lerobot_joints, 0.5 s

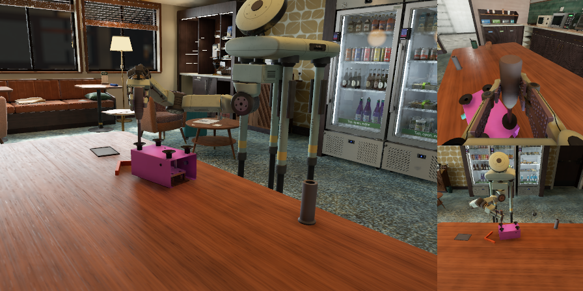R joints 63 84 -66 103 -59 52 -32, 798 72 272, 41 84 -35, 90 -43 2, 31. Torso joints 576. Base. Camera 1324 1181 419, -61 -76 -24, -78 62 2
{"j1.pos": 63.4, "j2.pos": 83.7, "j3.pos": -66.2, "j4.pos": 102.6, "j5.pos": -58.9, "j6.pos": 51.7, "j7.pos": -32.2, "grip.pos": 26, "t1.pos": 575.7, "forward.pos": 0.0, "left.pos": 0.0, "turn_left.pos": 0.0}

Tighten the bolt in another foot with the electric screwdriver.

{"j1.pos": 63.5, "j2.pos": 83.3, "j3.pos": -66.4, "j4.pos": 102.7, "j5.pos": -59.1, "j6.pos": 51.6, "j7.pos": -32.5, "grip.pos": 0, "t1.pos": 575.6, "forward.pos": -0.1, "left.pos": -0.2, "turn_left.pos": 0.0}
